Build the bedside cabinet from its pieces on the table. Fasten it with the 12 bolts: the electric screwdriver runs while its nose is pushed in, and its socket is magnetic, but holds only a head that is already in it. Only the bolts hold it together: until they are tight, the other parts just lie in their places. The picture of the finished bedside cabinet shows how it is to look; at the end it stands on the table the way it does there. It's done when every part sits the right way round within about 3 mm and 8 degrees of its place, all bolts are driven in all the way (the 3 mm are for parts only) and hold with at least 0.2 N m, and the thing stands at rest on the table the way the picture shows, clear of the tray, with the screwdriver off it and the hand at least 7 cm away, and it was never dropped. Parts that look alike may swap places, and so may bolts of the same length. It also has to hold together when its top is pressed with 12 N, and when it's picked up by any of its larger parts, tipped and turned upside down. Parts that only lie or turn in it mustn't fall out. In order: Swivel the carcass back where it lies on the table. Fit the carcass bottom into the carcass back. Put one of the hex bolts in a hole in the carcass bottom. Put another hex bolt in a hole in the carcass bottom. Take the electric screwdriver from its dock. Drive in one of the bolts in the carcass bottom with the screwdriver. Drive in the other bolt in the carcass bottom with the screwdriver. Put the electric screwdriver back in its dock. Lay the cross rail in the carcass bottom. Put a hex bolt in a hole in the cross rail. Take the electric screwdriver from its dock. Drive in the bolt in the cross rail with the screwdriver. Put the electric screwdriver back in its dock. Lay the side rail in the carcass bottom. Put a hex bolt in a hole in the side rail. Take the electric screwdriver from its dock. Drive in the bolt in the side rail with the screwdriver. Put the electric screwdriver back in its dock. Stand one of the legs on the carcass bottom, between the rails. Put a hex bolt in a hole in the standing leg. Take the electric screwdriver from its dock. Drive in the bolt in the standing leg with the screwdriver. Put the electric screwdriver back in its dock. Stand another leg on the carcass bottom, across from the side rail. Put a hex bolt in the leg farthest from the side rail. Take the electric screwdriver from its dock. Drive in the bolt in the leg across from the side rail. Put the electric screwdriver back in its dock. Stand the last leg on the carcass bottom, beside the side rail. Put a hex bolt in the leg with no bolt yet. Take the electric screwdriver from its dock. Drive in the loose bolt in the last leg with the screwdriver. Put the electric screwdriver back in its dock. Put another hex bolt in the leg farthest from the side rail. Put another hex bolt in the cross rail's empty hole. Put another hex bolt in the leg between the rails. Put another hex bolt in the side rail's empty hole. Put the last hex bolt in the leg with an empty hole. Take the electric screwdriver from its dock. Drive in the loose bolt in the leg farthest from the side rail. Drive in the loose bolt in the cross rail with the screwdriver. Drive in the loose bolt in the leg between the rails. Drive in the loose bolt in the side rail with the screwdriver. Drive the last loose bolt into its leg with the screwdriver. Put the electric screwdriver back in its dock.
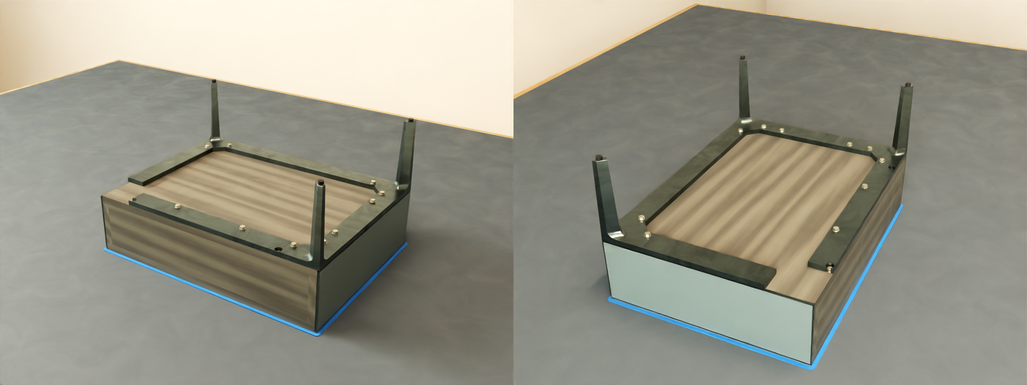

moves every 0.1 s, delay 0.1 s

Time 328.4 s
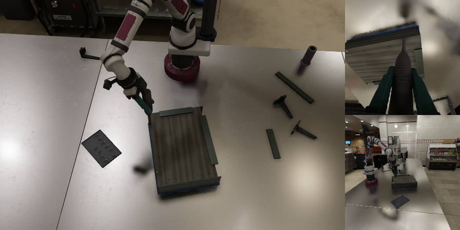C557 R481730404541591494514501599032

hold
hold
R501503500
hold
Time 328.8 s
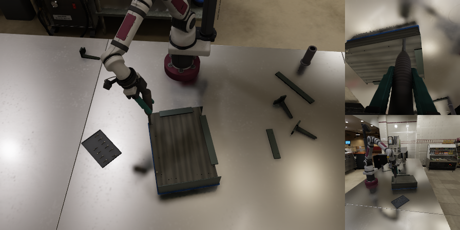C557 R481730404541591494514501599032

hold
R502504501
hold
hold
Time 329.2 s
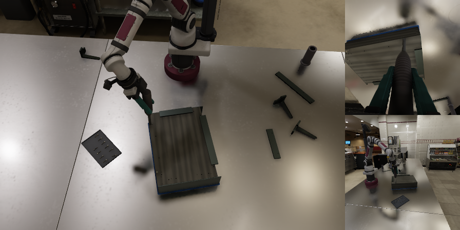C557 R482730404541591493514501599032

hold
hold
hold
hold
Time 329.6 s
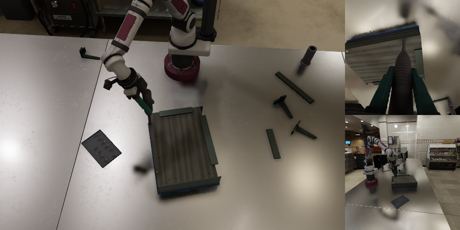C557 R482730404540591493514501599032

R501504500
hold
hold
hold
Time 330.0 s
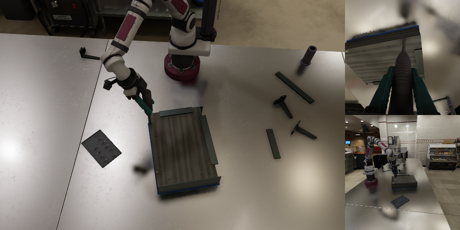C557 R482730404541591494514501599032

hold
hold
hold
hold
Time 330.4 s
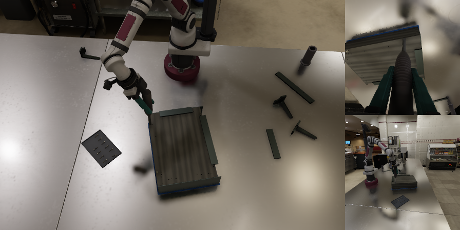C557 R482730404541591494514501599032

hold
hold
R501503501
hold
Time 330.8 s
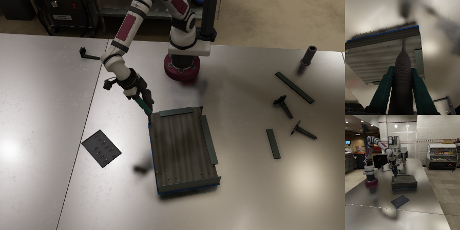C557 R482730404541591494514501599032

hold
hold
hold
hold
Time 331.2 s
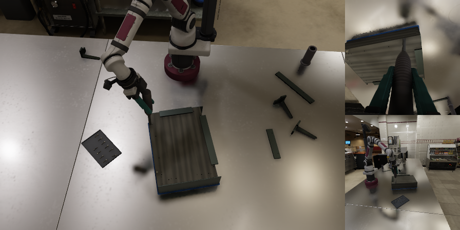C557 R481730404541591493514501599032

hold
hold
hold
hold
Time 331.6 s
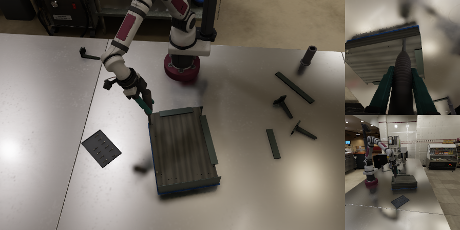C557 R481730404541591493514501599032

R502500501
R502496501
R501491500
R500486497501501499500
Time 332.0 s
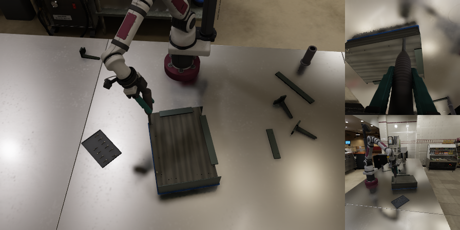C557 R482728404541591494514501599032

R499481491500503500500
R497481484500506501500
R496483474500510502500
R497487464500513502500
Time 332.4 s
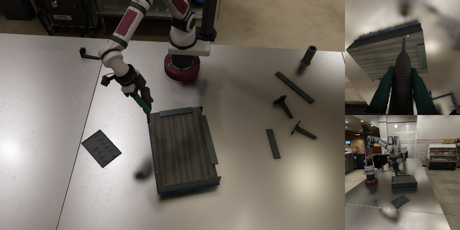C557 R481722399540591492520500598032

R498492456500516502500
R499496451499518501500
R502497449499519500500
R505496450498519500500
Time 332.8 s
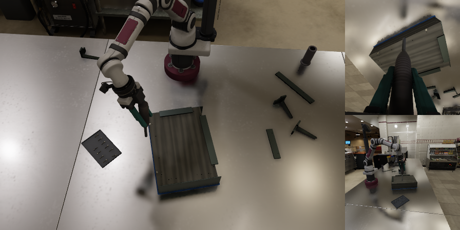C557 R480719378534592484545499589032

R508495452498519500500
R510495455497518499500
R512498460497517498500
R512502465497515497500
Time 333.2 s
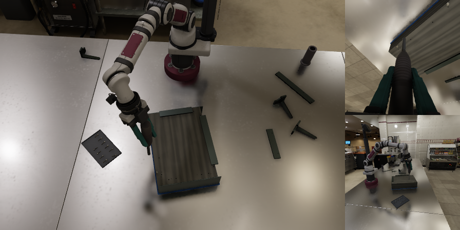C557 R484718359530592474566500575032

R510505474498511497500
R508507482498507498500
R505507490
R503506496499502500500
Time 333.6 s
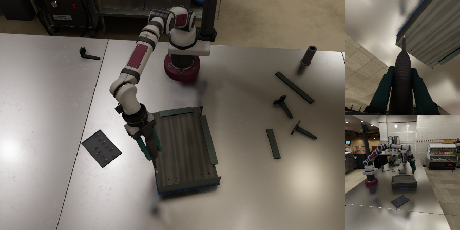C557 R488720352529590469574499567032

R501504499
hold
hold
hold
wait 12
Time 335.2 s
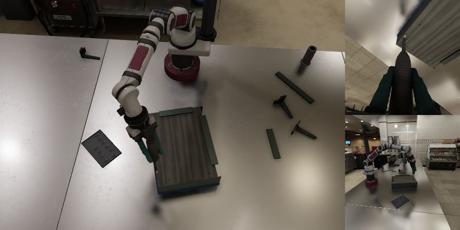C557 R488722351529590468575500567032

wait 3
R500500500
R501504500
R501508500
R501510500
R500510500
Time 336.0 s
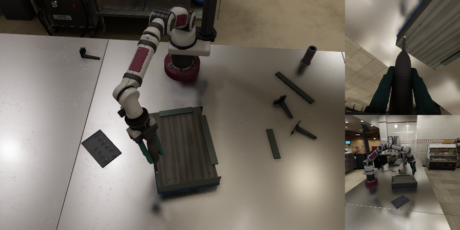C557 R488725351529590468575500567032

R500507500
R500504500
R500503500
R500503500
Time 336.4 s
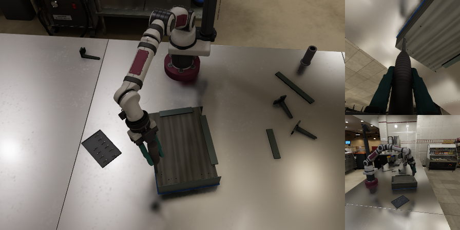C557 R489727351529590468575500567032

R500504500
hold
R500503500
R500504500
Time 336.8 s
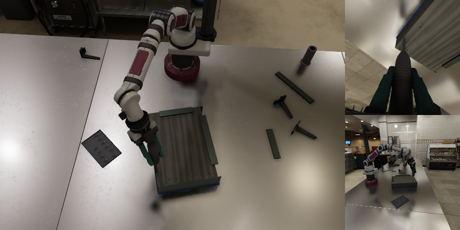C557 R488727351528590468575500567032

hold
hold
hold
R500503499
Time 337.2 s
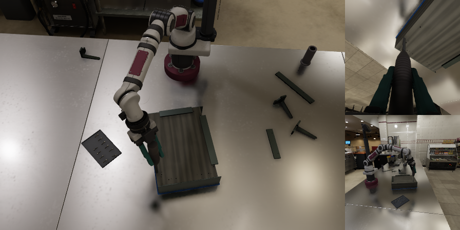C557 R489728351529590468575499567032

R500503499
R500504499
hold
hold
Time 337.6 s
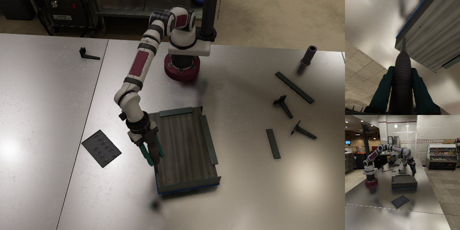C557 R489728351529590468575499567032

R499503499
R499504499
hold
hold
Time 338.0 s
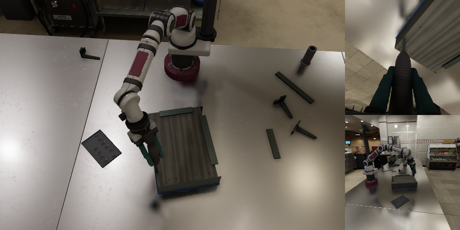C557 R489729351529590468574499567032

hold
R500504500
hold
hold
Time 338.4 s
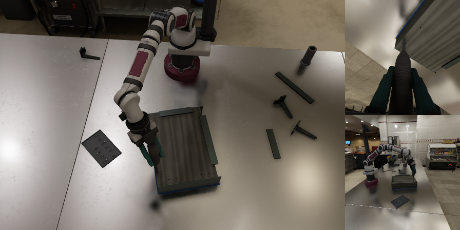C557 R489729351529590468575499567032

hold
hold
R499504499
hold
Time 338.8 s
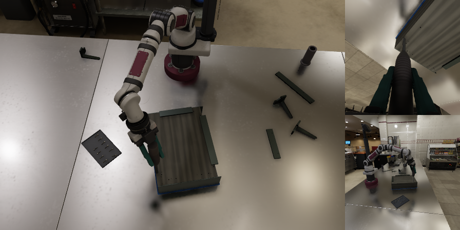C557 R489729351529590468574499567032

hold
hold
R500504499
hold
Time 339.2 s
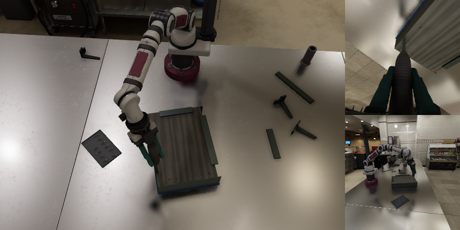C557 R489729351529590468575499567032

hold
hold
hold
hold
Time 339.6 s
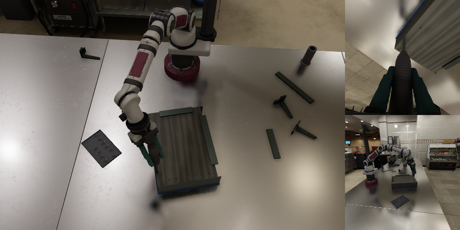C557 R489729351529590468575499567032

R499504500
hold
hold
hold
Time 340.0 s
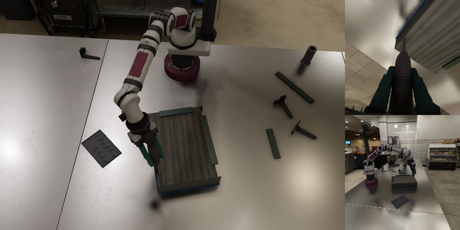C557 R489730351529590468574499567032

R500504499
hold
hold
hold
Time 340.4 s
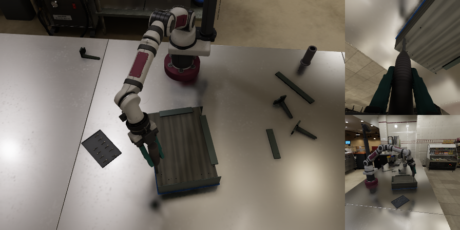C557 R489730351529590468575499567032

R499504500
hold
hold
hold
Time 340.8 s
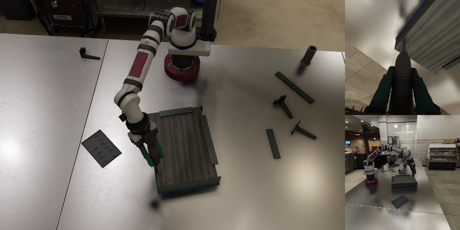C557 R489730351529590468574499567032

R500504499
hold
hold
hold
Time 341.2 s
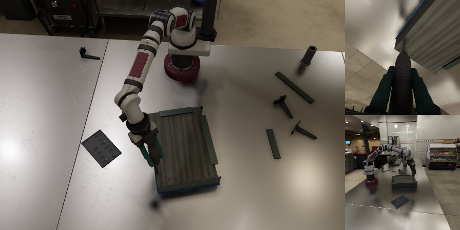C557 R489730351529590468575499567032

hold
R499504500
hold
hold
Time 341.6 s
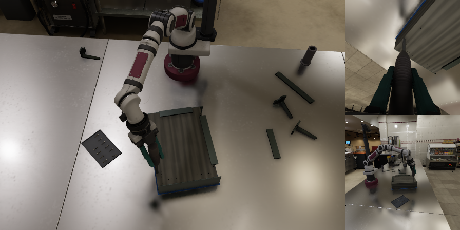C557 R489730351529590468574499567032

hold
hold
R499504499
hold
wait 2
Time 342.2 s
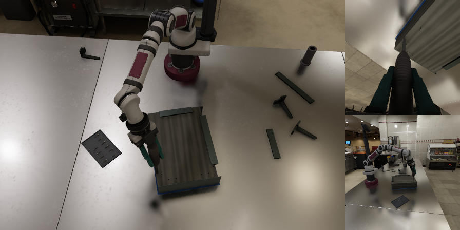C557 R489730351530590468574499567032

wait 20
R500501500
R500497500
R500490500
R502484499500500500500
R509479498501499500500
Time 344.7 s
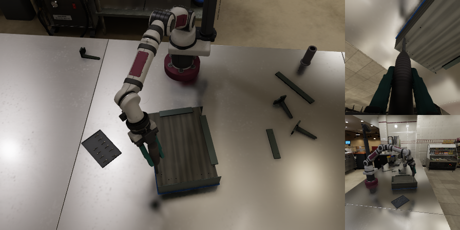C557 R489728351529590468575500567032

R518481497502499500500
R530486497502499500500
R541492497503498500500
R549497497503498500500
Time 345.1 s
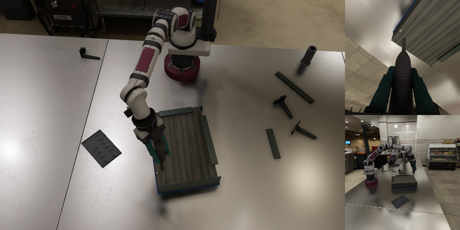C557 R496721350529591470574498567032

R553500498503498501500
R555501499503498501500
R555501500503498501500
R555501503503498501500
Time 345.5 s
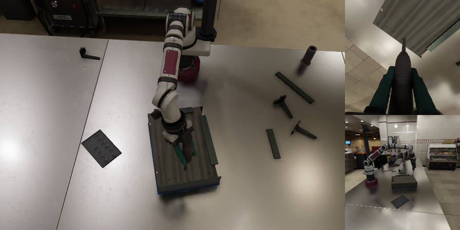C557 R520721349528593476572496570032

R554501507502498501500
R554501509502498501500
R554499510502498501500
R555498513502498502500
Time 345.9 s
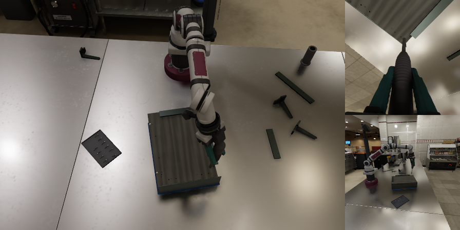C557 R540722351526594480570496571032

R555497516501498502500
R554498519501498501500
R552499521501498501500
R551499523501498501500
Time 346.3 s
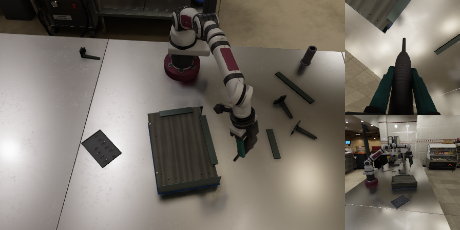C557 R566722359524596483568496573032

R550499524501498501500
R548499526501498501500
R547500527500498501500
R546500528500499501500
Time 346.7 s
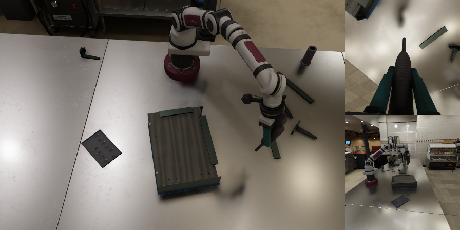C557 R584722368522596484567497574032

R546499529500499501500
R545498530500498501500
R544498532499498501500
R542498535
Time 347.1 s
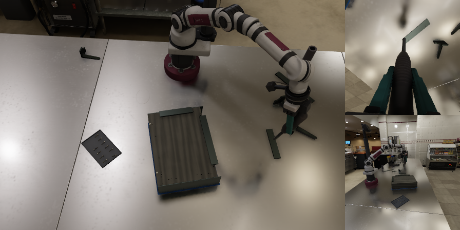C557 R604722380520597484565499576032

R541498538499499500500
R538499539499498500500
R536499540499498500500
R533499542499498500500
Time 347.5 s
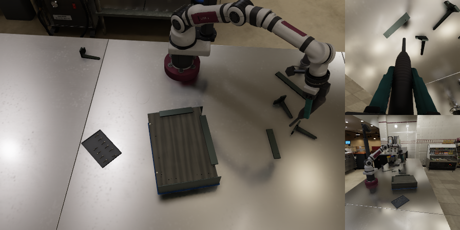C557 R623722397519596482564502577032

R532499544
R532497544499499499500
R532496543499499499500
R530496544498498499500
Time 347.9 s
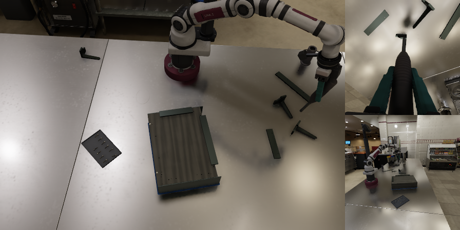C557 R635721413519596480563503578032

R528497546
R526495548499498498500
R524493549499498498500
R522494550499498498500
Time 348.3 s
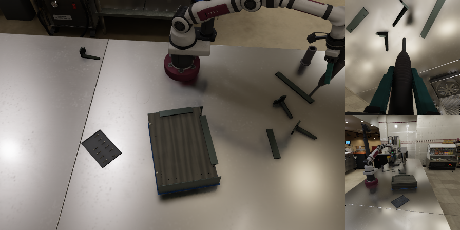C557 R648720435522595478561504579032

R521497550499499498500
R520497550499499497500
R519496552499498497500
R517496553499498497500
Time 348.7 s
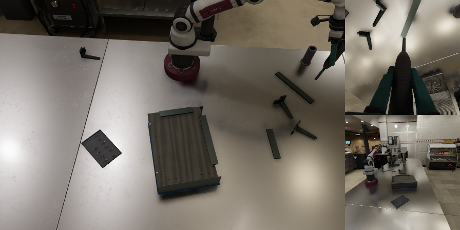C557 R657718456525594476560504580032

R515497554499498497500
R512496554499498497500
R509495553500499496500
R507495554500499496500
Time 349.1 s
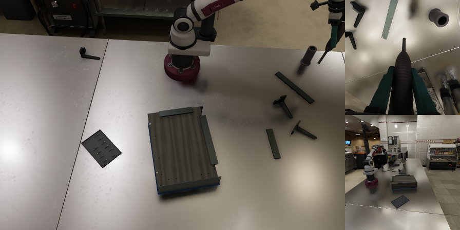C557 R663717479529592475558504581032

R505496553500498497500
R503501546500498497500
R501507536
R500515522501499498500
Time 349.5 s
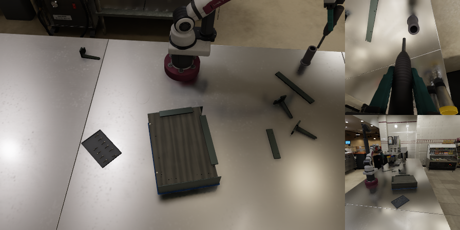C557 R665717499534591475557501582032

R500523512
R500530505
R499534502
R498536500
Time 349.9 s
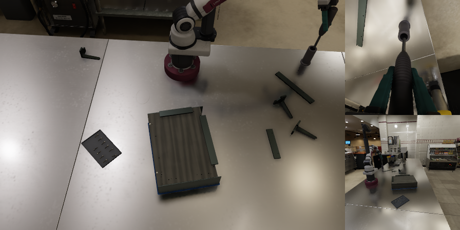C557 R665727504536590476556500583032

R498536501
R498532501
R498526500
R499518499
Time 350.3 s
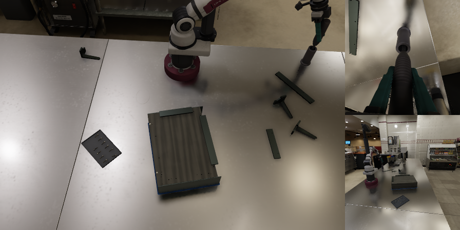C557 R664741504536590476556500583032

R499512499
R500506499
R500502499
R500500500
